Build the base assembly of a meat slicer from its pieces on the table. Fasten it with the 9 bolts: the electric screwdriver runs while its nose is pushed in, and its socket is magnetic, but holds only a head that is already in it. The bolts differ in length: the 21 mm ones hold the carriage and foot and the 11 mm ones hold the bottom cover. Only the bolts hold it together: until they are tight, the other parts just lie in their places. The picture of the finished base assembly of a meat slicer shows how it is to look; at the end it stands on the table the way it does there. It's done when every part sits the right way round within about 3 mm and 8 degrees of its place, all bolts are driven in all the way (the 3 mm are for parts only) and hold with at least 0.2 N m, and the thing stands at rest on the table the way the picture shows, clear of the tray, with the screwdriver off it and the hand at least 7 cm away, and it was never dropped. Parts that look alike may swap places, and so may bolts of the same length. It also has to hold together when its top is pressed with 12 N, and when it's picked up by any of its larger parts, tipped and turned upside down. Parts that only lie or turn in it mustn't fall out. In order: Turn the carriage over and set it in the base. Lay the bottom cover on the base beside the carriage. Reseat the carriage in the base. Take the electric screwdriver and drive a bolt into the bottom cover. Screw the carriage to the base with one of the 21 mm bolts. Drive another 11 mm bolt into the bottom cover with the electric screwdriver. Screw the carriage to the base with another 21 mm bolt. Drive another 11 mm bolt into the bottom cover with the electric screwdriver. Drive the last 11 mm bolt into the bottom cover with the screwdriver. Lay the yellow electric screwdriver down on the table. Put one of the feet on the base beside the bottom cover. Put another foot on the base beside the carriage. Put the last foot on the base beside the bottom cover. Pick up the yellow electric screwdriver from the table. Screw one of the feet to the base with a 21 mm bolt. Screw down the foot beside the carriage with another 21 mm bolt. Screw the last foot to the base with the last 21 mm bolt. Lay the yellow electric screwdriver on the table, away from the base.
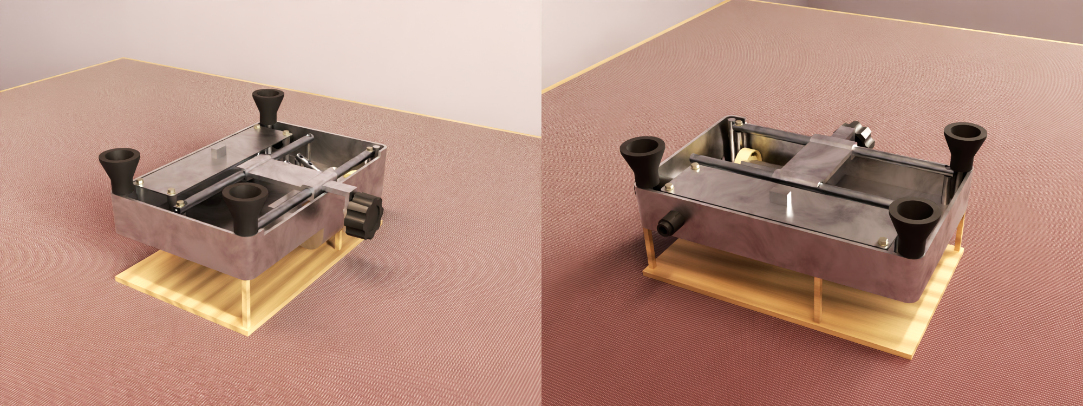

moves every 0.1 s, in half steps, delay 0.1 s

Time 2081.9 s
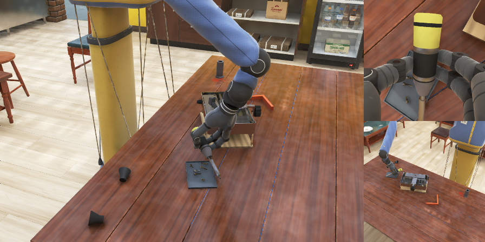C529 R520668512463589525586522547030t500474676i515527678m485527678e472518515

hold
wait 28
R500486506502504496500
R500472510506512494500
R500456512512520490500
R504448512516524488500
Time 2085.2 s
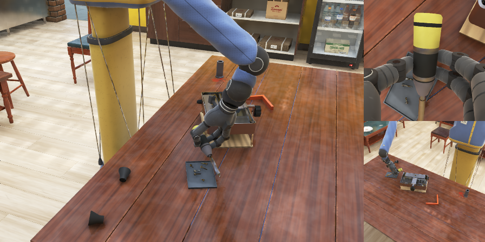C529 R520666513466590528588519544030t500474676i515527678m485527678e468517514

R506442512518528486500e444484486
R506440512518530486500
R504442514518530486500
R504448516520530486500
R502450514520530484500
